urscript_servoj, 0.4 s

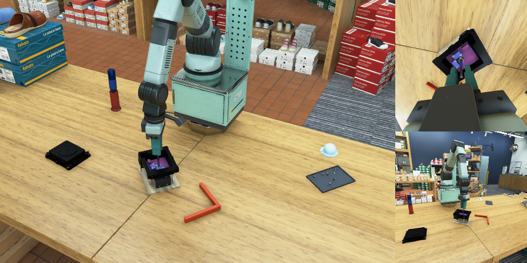R joints -11 38 -6 118 8 24 66, 419 15 139, 0 0 -100, -92 -39 0, 20. Camera 1320 670 973, -72 -40 -57, -48 88 0
servoj([-0.1881, 0.6711, -0.0987, 2.0563, 0.1439, 0.4207, 1.1474])
rq_move(201)

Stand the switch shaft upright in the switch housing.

servoj([-0.1882, 0.6716, -0.0985, 2.0561, 0.1429, 0.4197, 1.1462])
rq_move(222)
